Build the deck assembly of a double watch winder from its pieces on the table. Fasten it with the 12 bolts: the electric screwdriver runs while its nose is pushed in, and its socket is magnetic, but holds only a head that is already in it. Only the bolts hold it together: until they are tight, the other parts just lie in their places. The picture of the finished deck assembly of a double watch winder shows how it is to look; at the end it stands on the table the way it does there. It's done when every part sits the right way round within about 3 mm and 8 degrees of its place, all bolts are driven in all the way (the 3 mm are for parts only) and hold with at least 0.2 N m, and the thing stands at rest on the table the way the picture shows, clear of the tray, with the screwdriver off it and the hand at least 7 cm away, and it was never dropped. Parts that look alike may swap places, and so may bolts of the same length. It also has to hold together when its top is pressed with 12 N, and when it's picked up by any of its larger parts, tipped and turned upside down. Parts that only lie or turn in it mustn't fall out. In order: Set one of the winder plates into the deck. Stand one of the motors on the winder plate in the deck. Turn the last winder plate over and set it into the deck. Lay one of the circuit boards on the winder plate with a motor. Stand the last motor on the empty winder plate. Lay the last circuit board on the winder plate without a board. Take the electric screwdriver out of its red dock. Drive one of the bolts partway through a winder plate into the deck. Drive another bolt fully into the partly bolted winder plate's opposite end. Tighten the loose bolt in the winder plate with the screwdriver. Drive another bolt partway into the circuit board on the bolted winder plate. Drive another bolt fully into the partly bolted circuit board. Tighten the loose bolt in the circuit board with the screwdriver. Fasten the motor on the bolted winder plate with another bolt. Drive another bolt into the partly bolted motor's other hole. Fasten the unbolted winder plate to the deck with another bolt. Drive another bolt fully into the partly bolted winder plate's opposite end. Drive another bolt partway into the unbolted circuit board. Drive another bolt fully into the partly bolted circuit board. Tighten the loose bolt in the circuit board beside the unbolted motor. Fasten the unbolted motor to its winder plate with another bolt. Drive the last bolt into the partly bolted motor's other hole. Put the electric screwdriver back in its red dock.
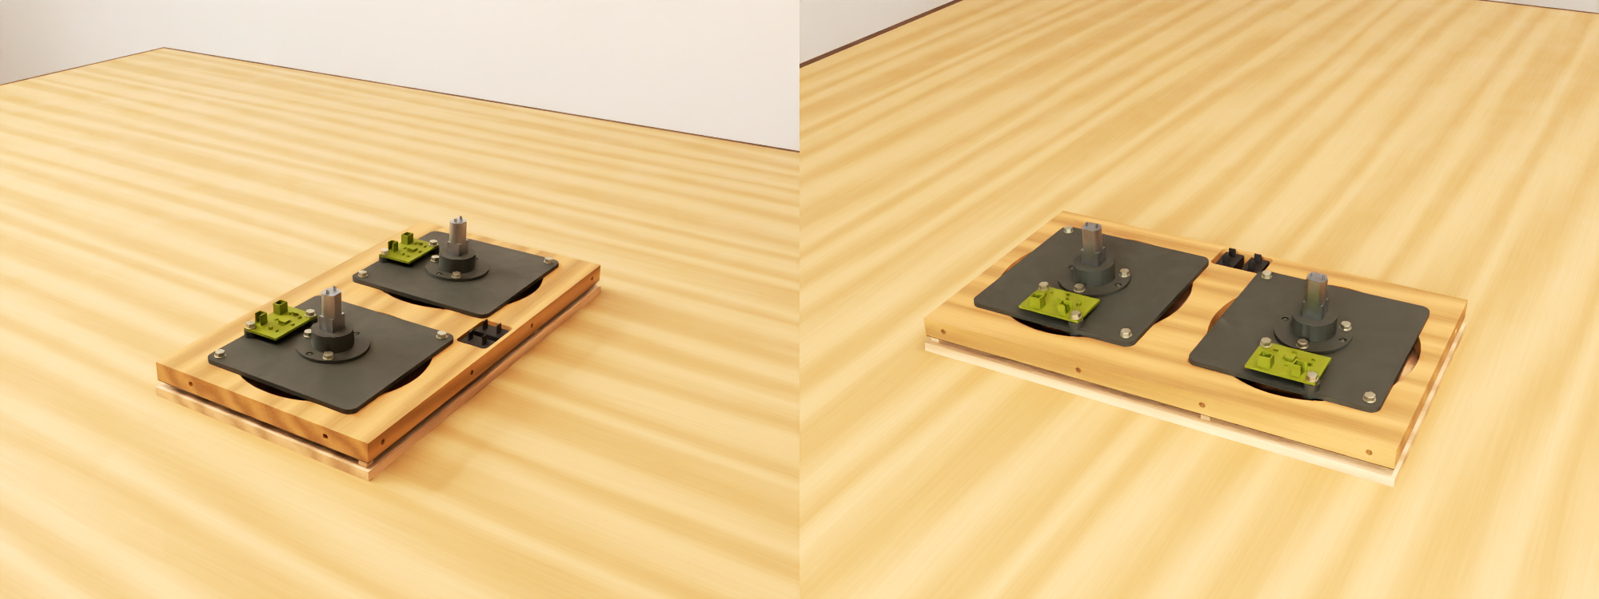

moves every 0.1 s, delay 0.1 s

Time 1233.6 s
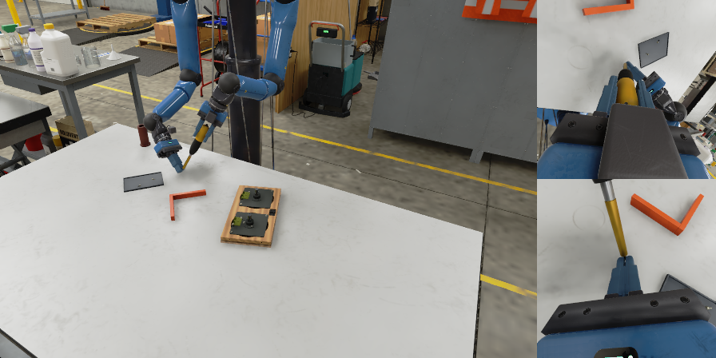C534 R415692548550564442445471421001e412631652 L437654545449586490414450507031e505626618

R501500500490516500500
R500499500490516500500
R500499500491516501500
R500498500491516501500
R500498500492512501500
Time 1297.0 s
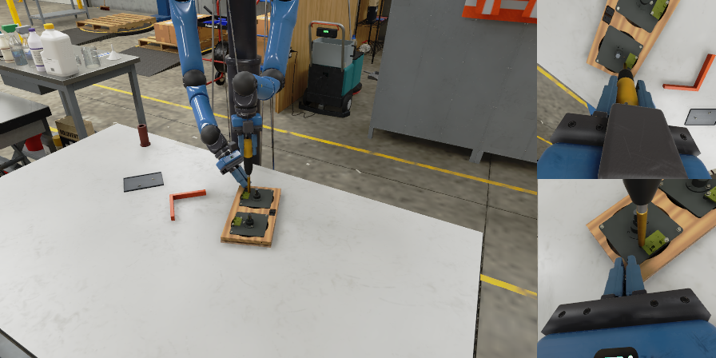C534 R482691522560566455440500420008e423624620 L485650511503599486402500483031e504615593

L506470502499500500500
L517476505495500501500
R499500502500499501500 L525485507493500501500
R497489502499497502500 L523493506494500501500
R491481502496492507500 L516497504496500501500
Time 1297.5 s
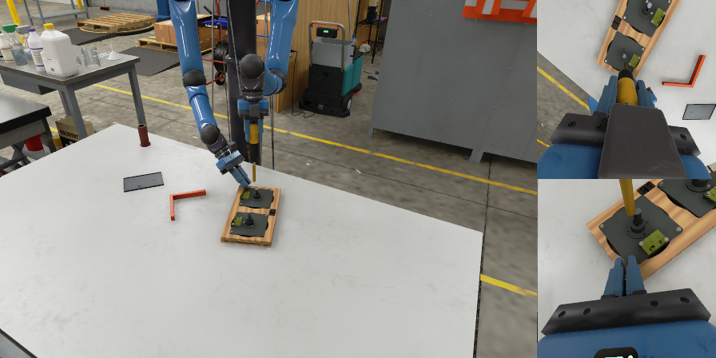C534 R482691523560566455440499420008e422624620 L491638513502598480402498483031e507616595

R477488504489483515500
R466497507483474521500 L500499501
R463501509481470524500
R463502508481469525500
R463503508483468524500
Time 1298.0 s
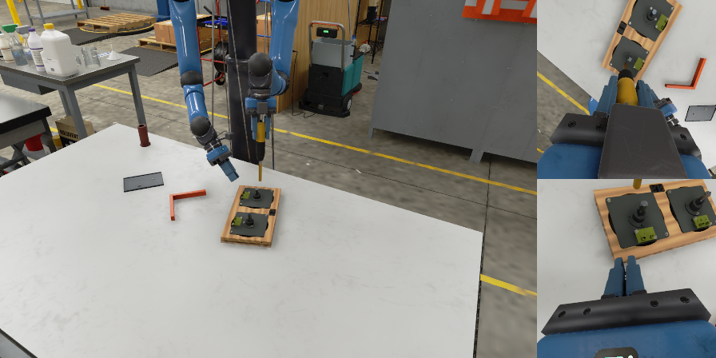C534 R467686526553575460485462409008e417627626 L495638514501597476402497483031e509618597

R462503508484467523500
R462503508485466523500
R461502506486465523500
R460502505487465522500
R461503505489464521500
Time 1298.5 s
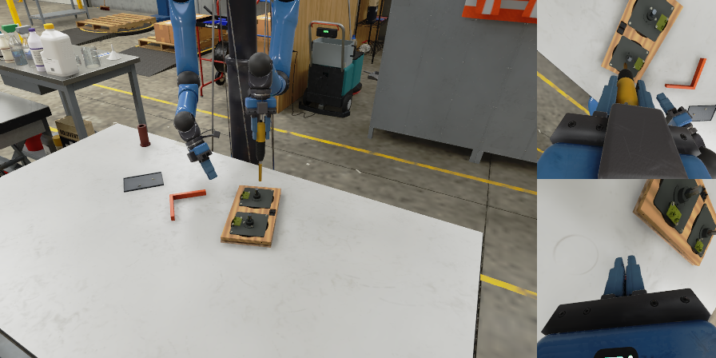C534 R445688530541585467559447438008e413628628 L495638514501597476402497483031e509618597

R461503506491463521500
R461502507492463520500
R460502508493462519500
R460502508494461518500
R460502508496460516500
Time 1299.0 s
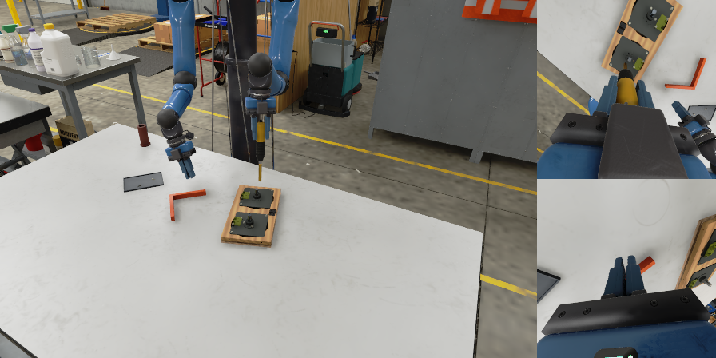C534 R425689533529593476595469497008e411627627 L495638514501597476402497483031e509618597

R459503508497460515500
R458503508498460514500
R459502508500460513500
R461501508501461512500
R466502507502466509500
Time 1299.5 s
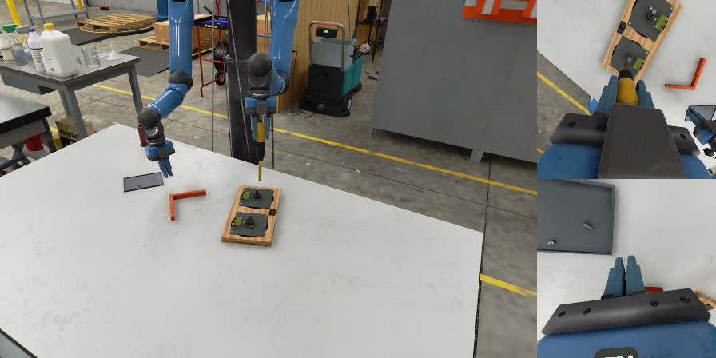C534 R400691538515598490569497572008e405625622 L495638514501597476402497483031e509618597

R477505505501477506500
R488507503501488504500
R496504501500495502500
hold
hold
